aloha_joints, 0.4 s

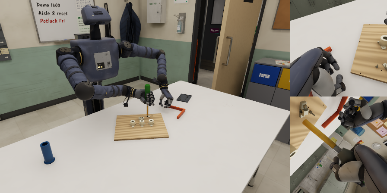R joints 70 11 -112 110 -23 -75 10, 511 92 147, 99 -12 -8, 11 98 -15, 0, tips 36 62 103, 20 34 72, 5 33 72, -9 28 68, -21 27 68. L joints 47 74 -80 117 36 -29 76, 465 242 40, 1 -42 -91, -100 0 -1, 3, tips 18 -33 107, 18 -60 108, 6 -43 75, -10 -41 66, -22 -39 59. Torso joints 666. Camera 1186 -616 624, -66 63 -41, 69 73 0
[0.827, 1.288, -1.400, 2.050, 0.635, -0.501, 1.322, 0.04, 0.018, -0.033, 0.107, 0.018, -0.060, 0.108, 0.006, -0.043, 0.075, -0.010, -0.041, 0.066, -0.022, -0.039, 0.059, 1.226, 0.197, -1.958, 1.922, -0.406, -1.308, 0.181, 0.00, 0.036, 0.062, 0.103, 0.020, 0.034, 0.072, 0.005, 0.033, 0.072, -0.009, 0.028, 0.068, -0.021, 0.027, 0.068, 0.666]

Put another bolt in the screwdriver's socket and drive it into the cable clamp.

[0.827, 1.288, -1.400, 2.051, 0.633, -0.502, 1.323, 0.04, 0.018, -0.033, 0.107, 0.018, -0.060, 0.108, 0.006, -0.043, 0.075, -0.010, -0.040, 0.066, -0.021, -0.039, 0.059, 1.198, 0.200, -1.970, 1.892, -0.436, -1.290, 0.201, 0.00, 0.034, 0.065, 0.102, 0.021, 0.044, 0.056, 0.005, 0.045, 0.055, -0.011, 0.044, 0.055, -0.021, 0.038, 0.045, 0.666]
